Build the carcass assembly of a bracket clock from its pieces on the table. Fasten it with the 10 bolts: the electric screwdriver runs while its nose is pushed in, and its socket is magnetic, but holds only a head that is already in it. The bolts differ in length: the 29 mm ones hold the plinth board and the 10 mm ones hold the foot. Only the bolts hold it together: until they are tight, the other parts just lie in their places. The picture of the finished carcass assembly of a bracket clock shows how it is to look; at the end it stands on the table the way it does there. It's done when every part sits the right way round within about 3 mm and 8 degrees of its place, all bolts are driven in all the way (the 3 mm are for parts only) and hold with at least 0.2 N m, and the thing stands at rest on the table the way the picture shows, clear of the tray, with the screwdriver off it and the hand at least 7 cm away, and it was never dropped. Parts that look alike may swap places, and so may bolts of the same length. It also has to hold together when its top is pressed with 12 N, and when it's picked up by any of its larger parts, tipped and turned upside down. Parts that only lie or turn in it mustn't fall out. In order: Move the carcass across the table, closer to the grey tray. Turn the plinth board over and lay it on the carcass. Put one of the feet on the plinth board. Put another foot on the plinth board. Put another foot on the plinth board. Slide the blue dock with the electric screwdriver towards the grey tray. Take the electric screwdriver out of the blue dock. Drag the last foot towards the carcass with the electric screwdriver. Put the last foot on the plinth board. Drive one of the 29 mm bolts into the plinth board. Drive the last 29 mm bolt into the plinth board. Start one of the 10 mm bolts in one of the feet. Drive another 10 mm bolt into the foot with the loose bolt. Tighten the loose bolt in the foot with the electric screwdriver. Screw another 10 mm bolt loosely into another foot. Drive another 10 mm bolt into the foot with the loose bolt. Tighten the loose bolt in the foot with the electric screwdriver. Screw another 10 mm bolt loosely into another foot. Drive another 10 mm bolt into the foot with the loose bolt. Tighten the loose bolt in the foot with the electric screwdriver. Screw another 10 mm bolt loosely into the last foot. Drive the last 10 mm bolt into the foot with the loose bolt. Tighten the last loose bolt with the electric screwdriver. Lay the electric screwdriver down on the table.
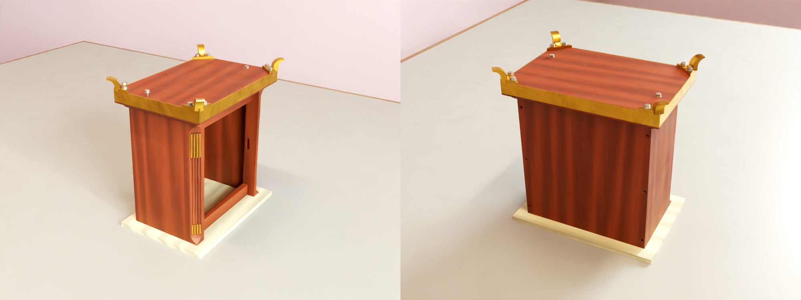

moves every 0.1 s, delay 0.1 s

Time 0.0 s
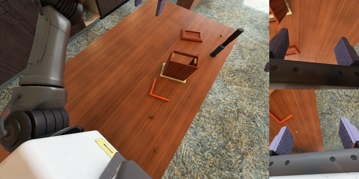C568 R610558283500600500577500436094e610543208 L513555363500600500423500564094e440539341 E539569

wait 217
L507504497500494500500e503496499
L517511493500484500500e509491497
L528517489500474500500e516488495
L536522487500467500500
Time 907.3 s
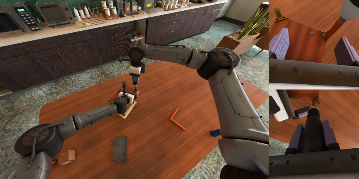C554 R501602348499600500529500596034e580557323 L492636347530546584594501466094e417591260 E473554

hold
hold
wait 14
R500502500
R500498500
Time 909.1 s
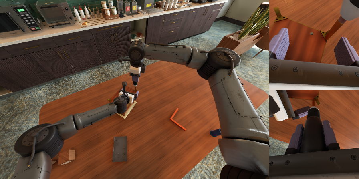C554 R501602348499600500529500596034e580557323 L492636347530546584594501466094e417591260 E473554

R500495500
R500492500
R500487500
R500485500
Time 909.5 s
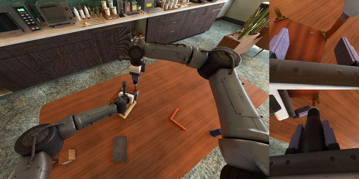C554 R501600347499600500529500596034e580556323 L492636347530546584594501466094e417590260 E473554

R500487500
R500492500
hold
hold
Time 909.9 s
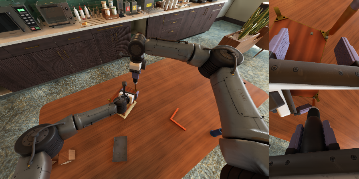C554 R501596347499600500529500596034e580554323 L492636347530546584594501466094e417590260 E473554

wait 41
R500496500 L500498500
R498485498 L499488497
R496473495 L498478493499499500460
R494463494e495481497 L497474487496499499460
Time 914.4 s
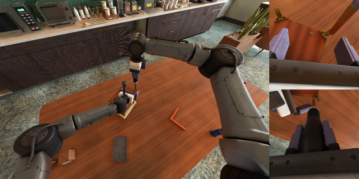C554 R501594347499600500529500596034e579553323 L491634346530546584594500466094e416589260 E473554

R494462494 L497476481491499497460
R495468494 L496477470484498494460
R496478495 L496479459478497492460
R498489498 L495486451474495492460
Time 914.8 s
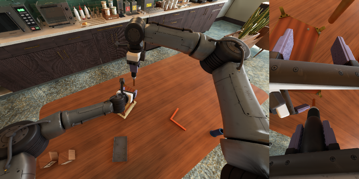C554 R499580344499600500529500596034e577546322 L490624338531555578595492468074e410576259 E473554

L495494447471493493460
L496502446470492494460
R500499500 L496509447470492495462
L495517448471492496500
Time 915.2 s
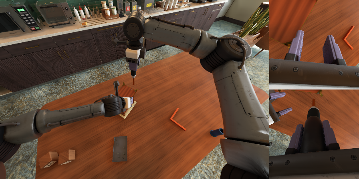C554 R499577344499600500529500596034e576545322 L488620316532578555595472485038e404562255 E473554

L494523449473491497500
L494529452474490499500
L496532455476491500500
L497535459478492501500
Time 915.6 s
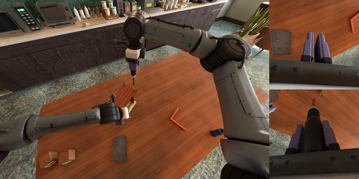C554 R498577344499600500529500596034e576545322 L486629295530592525594467510007e400563252 E473554

L496538460479492502500
L496539463480492503500
L496540465482492503500
L497541468483493504500e505525501
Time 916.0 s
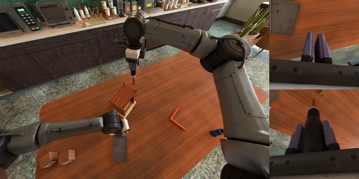C554 R499577344499600500529500596034e576545322 L484644278526597499592475530007e400572252 E473554

L497542470484493504500
L497543472485494504500
L497543472487494504500
L497539476489495504500e507525500
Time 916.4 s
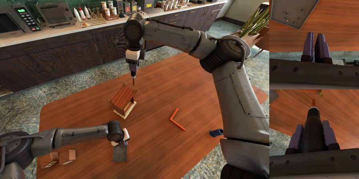C554 R499578344499600500529500596034e576546322 L483664265522595479589489544007e402586251 E473554

L496535482491496504500
L497528491495498502500
L499520496
L500511500500500500500
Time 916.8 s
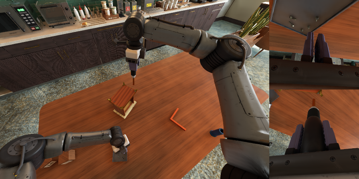C554 R499577344499600500529500596034e576545322 L481677257519593468587500550007e405594251 E473554

hold
hold
hold
hold
hold
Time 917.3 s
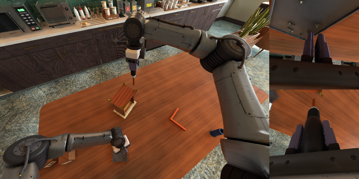C554 R498577344499600500529500596034e576545322 L481680257519593468587500550007e405596251 E473554

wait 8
L500502500
L500507500500501500500
L500510499
L501508499500501500500
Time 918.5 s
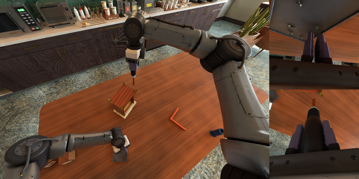C554 R499577344499600500529500596034e576545322 L481682257519593468587500549007e406597251 E473554

L501506499
L500505500
L500505501
hold
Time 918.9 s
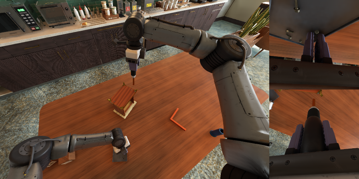C554 R499577344499600500529500596034e576545322 L482685256518593467587500549007e407599250 E473554

L500500500
L500500500
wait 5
L500500500500500500497
hold
hold
hold
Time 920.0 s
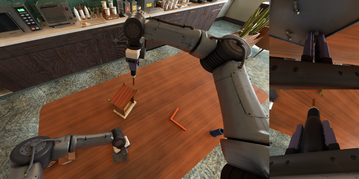C554 R499577344499600500529500596034e576545322 L482685256518593467587500548004e407600250 E473554

L500500500500500500497
hold
hold
L500500501500500500504
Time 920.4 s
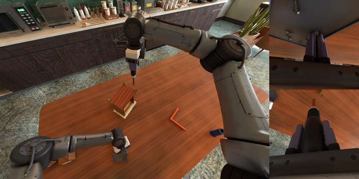C554 R499577344499600500529500596034e576545322 L482685256518593467587500548002e407600250 E473554

hold
hold
L500500500
hold
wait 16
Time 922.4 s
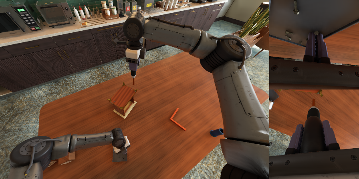C554 R499577344499600500529500596034e576545322 L482685256518593467587500548002e407600250 E473554

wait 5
L500494500500500500509
L500484501
L500475506503502499500
L500471514508503497500e493476503
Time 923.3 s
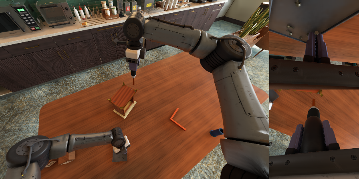C554 R499577344499600500529500596034e576545322 L482681257518593468588499548002e406598250 E473554

L501466522513505496500
L501462529517507495500
L502460533519508494509
L502460535521509494500
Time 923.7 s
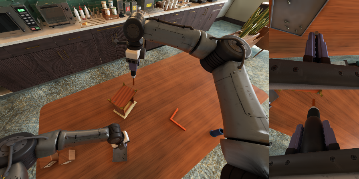C554 R499578344499600500529500596034e576545322 L482666266522596486591485539002e402587251 E473554

L502461537523510495500
L502461538524510496500
L502462540525509498500
L502464541527509499500
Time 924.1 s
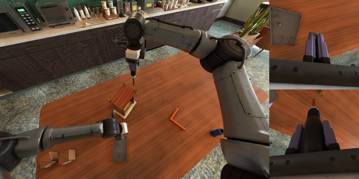C554 R499578344499600500529500596034e576545322 L483649282529595514593469517002e398577250 E473554

L502465542528510500500
L502467543529510501500
L502469547531509503500
L502471548532508505500
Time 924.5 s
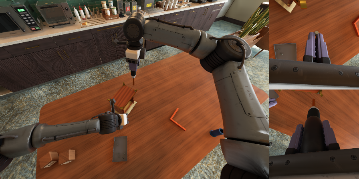C554 R498578344499600500529500596034e576545322 L484635300533582547594468490002e397571250 E473554

L502475550533507507500
L501479552534506508500
L501484552532505508500
L501490551525503507500
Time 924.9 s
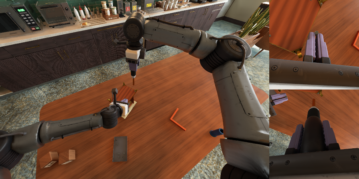C554 R498578344499600500529500596034e576545322 L484625322532555577594488469002e399575251 E473554

L503496547516501505500
L504501540
L506502531
L506502525
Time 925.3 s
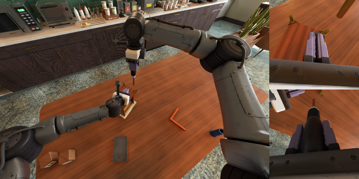C554 R499578344499600500529500596034e576545322 L486623340531541586594501466002e406581255 E473554

L505501517
L503500508
hold
hold
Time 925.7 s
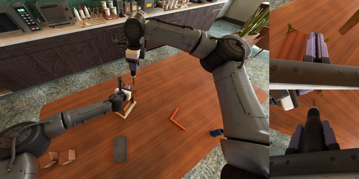C554 R499578344499600500529500596034e576545322 L488623346531541586594500466002e412581259 E473554

hold
hold
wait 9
R494499503
R484499506
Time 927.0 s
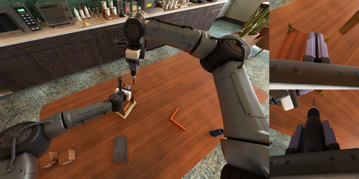C554 R499578344499600500529500596034e576545322 L488623346531541586594500466002e412581259 E473554

R479499508 L499500500
R480499508
R487499505
hold
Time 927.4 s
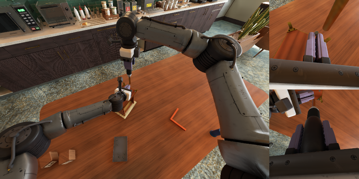C554 R491578347499600500529500596034e568545322 L487623346531541586594500466002e412581259 E473554

R499499501
hold
R500499500
hold
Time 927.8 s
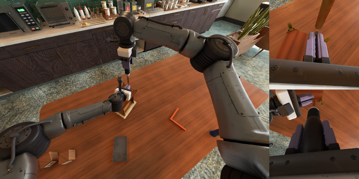C554 R490578347499600500529500596034e566545323 L488623346531541586594500466002e411581259 E473554

hold
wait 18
R499503500
R499508499
R500508499
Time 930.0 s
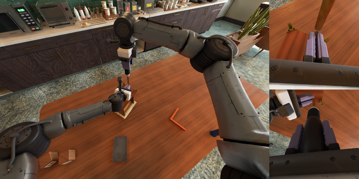C554 R490579347499600500529500596034e567545323 L488623346531541586594500466002e411581259 E473554

R500505500
R500502501
R500502500
R500502500
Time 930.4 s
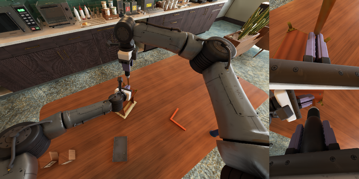C554 R490581347499600500529500596034e567547323 L488624346531541586594500466002e411581259 E473554

R500503500 L500499500
R500503500
R500503500 L500498500501500500509
R500504500 L500498501506500499500
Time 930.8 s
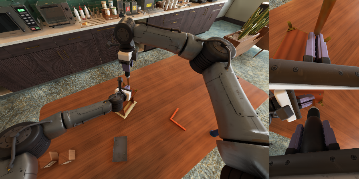C554 R490582347499600500529500596034e567547323 L487624346530542586594500466003e412581259 E473554

L501498502510500497500
R500504500e501499500 L501498502513500495500
R500504500 L501497502513500495500
R500505500 L501498502513500495500
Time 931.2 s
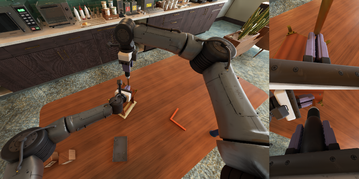C554 R490582347499600500529500596034e567547323 L488624347532529590594500467003e411590257 E473554

R500506500 L501498503514500495500
L501498502514500495500
L501498502513500496500
L500498502509500497500
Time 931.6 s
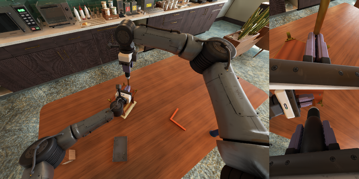C554 R490583347499600501529500596034e567547323 L488624348533510594594500466003e412605251 E473554

hold
L500498500501500500500
hold
R500500500
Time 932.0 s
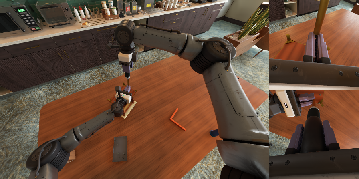C554 R490583347499600500529500596034e567547323 L488624348533504594594500466003e414611249 E473554

R500498500
R500498500
hold
hold
hold
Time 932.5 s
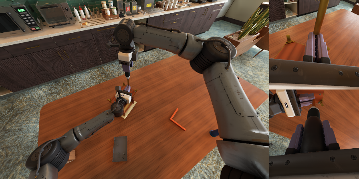C554 R490582347499600500529500596034e567547323 L488624348533504594594501466002e414611249 E473554

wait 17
L500500501500500500517
hold
hold
hold
hold
hold
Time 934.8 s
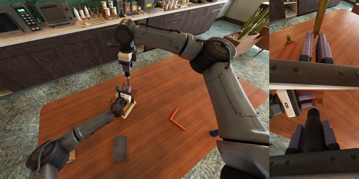C554 R490583347499600500529500596034e567547323 L488624348534504594594501466016e414611249 E473554

hold
hold
R501499501 L498500495499500500540
R503500502 L495500486498500501540
R509506504 L497504486492500503540
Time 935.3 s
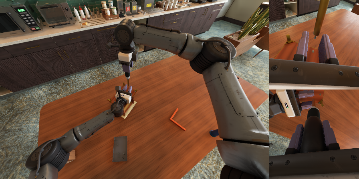C554 R490583347499600500529500596034e567547323 L488624347534505594594500466028e413611249 E473554

R515515507 L505512497481500507540
R521522509 L511516508474500509540
R523524510 L513519512475500509539
R519524508 L509520508481500507500
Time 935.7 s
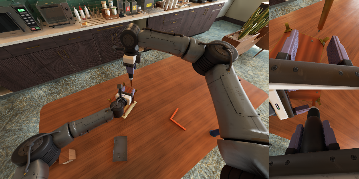C554 R496589349499600500529500596034e573551323 L489628345532529590594500466064e412596255 E473554

R510522504e510508500 L504518502490500504500
R503515501 L500514500
R500506500 L500511500499500500500
L500507500
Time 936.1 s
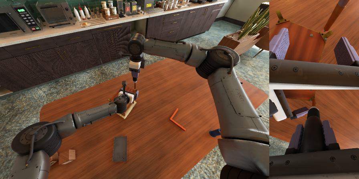C554 R501598351499600500529500596034e578555324 L491636347530546584594501466094e417588261 E473554

hold
hold
hold
hold
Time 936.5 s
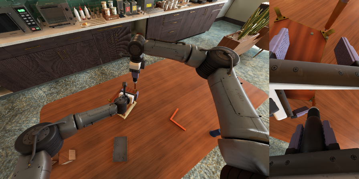C554 R501599351499600500529500596034e578556324 L492637347530546584594501466094e418589260 E473554

hold
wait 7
L500501501
hold
hold
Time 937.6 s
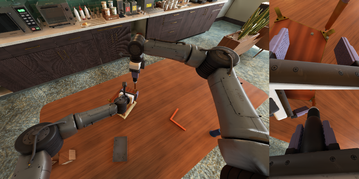C554 R501599351499600500529500596034e578556324 L491637347530546584594501466094e418589260 E473554

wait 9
R500501500
R499506500
R499508500
R499507500
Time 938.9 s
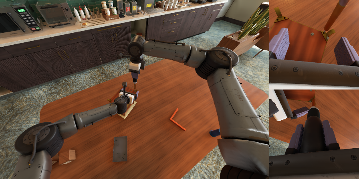C554 R501600351499600500529500596034e578556324 L491637347529546584594501466094e418589260 E473554

R500504500
R500503500
R500502500
R500502500
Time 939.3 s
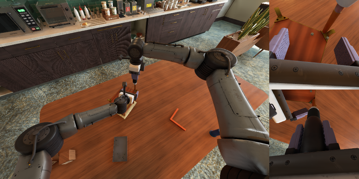C554 R501603351499600500529500596034e578557324 L491637347529546584594501466094e418589260 E473554

R500501500
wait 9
R500501500
R500502500
R500504500
R500505500
